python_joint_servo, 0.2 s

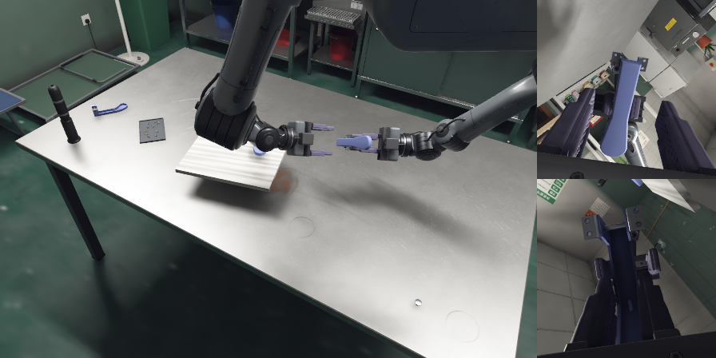R joints 19 22 -86 54 3 56 -29, 296 30 211, 10 99 1, -62 7 -78, 24. L joints -13 23 -12 75 -59 16 -73, 299 111 217, 30 -90 -32, 62 -7 78, 60. Torso joints 732. Base. Camera -600 320 900, 73 -3 -68, -4 -100 1
right.servo_j([0.328, 0.376, -1.493, 0.939, 0.046, 0.982, -0.501])
right.gripper.move(0.024)
left.servo_j([-0.234, 0.401, -0.211, 1.304, -1.026, 0.274, -1.277])
left.gripper.move(0.060)
torso.move(0.732)
base.move(0.000, 0.000, 0.000)

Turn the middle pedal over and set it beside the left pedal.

right.servo_j([0.327, 0.376, -1.493, 0.940, 0.045, 0.981, -0.500])
right.gripper.move(0.000)
left.servo_j([-0.219, 0.382, -0.229, 1.290, -1.010, 0.259, -1.282])
